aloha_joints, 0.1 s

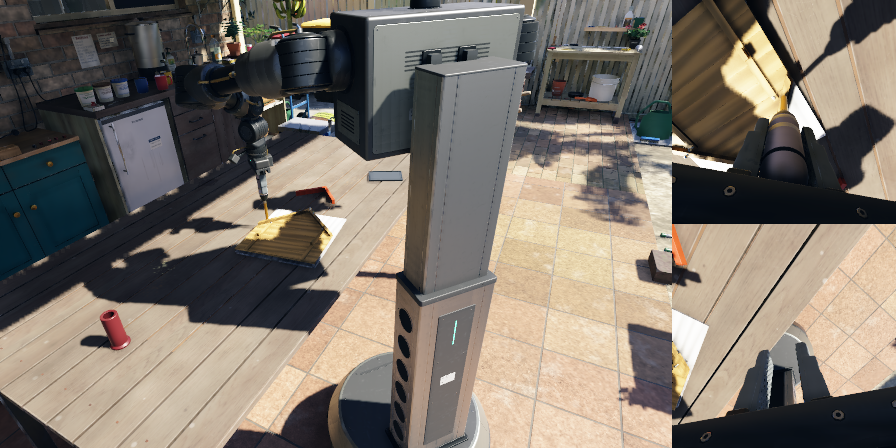R joints 87 25 -107 111 -73 -10 -5, 450 -171 237, 0 0 -100, 0 -100 0, 25. L joints 77 35 -105 84 -65 -8 51, 532 295 158, 1 -1 -100, 100 5 0, 32. Torso joints 898. Base. Camera -753 518 767, 80 -30 -51, -38 -93 -4
[1.340, 0.616, -1.836, 1.468, -1.140, -0.144, 0.895, 0.29, 1.511, 0.431, -1.876, 1.932, -1.279, -0.167, -0.085, 0.23, 0.898, 0.000, 0.000, 0.000]

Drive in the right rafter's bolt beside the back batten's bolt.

[1.336, 0.614, -1.838, 1.461, -1.138, -0.141, 0.890, 0.00, 1.511, 0.430, -1.876, 1.930, -1.279, -0.166, -0.086, 0.23, 0.898, 0.000, 0.000, 0.000]
